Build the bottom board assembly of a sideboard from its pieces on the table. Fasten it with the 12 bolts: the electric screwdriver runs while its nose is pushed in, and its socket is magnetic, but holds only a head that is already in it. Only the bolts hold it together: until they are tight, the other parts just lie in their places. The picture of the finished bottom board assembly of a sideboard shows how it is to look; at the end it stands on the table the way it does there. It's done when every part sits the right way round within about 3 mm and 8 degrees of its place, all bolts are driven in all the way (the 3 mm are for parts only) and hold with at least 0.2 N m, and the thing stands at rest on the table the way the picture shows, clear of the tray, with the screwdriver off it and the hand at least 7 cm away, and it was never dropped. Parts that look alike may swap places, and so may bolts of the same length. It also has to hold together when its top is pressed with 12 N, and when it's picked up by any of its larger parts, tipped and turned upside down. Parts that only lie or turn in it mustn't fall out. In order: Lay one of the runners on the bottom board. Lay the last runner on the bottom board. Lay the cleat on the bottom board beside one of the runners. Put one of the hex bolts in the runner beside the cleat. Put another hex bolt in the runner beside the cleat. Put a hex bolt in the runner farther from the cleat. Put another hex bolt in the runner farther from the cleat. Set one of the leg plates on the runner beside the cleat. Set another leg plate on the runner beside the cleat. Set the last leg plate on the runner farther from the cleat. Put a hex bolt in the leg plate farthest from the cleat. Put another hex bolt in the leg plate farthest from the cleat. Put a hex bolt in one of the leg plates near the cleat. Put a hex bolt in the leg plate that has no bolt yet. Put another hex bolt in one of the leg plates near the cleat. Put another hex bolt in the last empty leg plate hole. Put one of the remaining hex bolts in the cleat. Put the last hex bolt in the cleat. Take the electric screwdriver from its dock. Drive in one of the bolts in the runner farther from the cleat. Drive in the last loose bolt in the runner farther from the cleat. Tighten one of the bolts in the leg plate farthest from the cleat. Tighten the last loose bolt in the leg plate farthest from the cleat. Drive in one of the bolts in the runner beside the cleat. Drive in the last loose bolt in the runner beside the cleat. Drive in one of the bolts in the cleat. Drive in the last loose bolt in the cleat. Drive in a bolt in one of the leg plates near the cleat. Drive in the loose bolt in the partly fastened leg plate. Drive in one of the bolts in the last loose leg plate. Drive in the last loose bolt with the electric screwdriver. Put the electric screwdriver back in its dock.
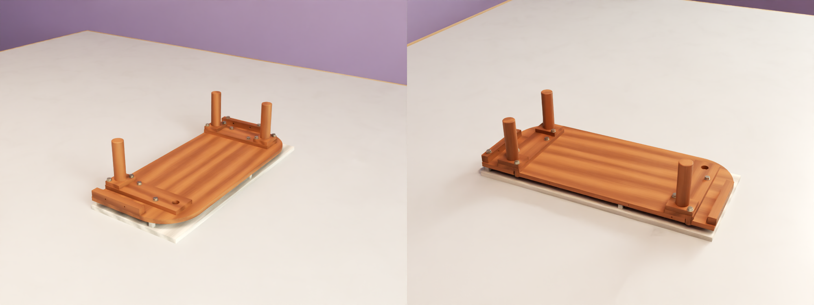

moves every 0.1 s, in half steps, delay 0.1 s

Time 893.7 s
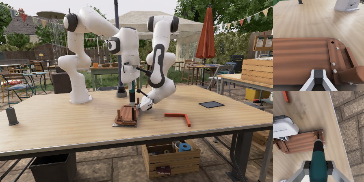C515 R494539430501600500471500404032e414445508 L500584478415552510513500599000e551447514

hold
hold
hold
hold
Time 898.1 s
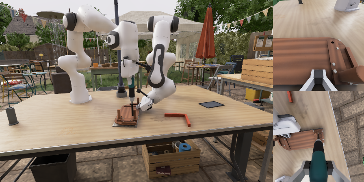C515 R494532430501600500476500403032e412443509 L500584478415552510513500599000e551447514

R499454498500470500500
R503458501500468500500
R506464506500472500500
R517478518500478500500
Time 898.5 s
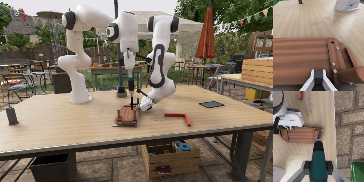C515 R494523430501600500497500400032e410441511 L500584478415552510513500599000e551447514

R529494532500488500500
R530506533500494500500
R523506524
R513502511
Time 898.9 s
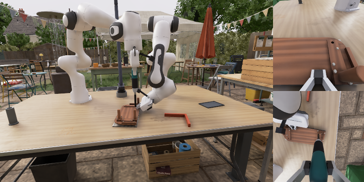C515 R499522435501600500505500400032e411441512 L500584478415552510513500599000e551447514

hold
hold
hold
hold
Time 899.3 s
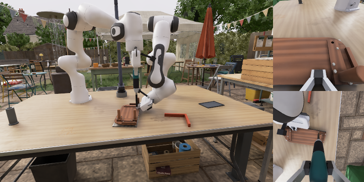C515 R500522436501600500506500400032e411441512 L500584478415552510513501599000e551447514

hold
hold
hold
hold
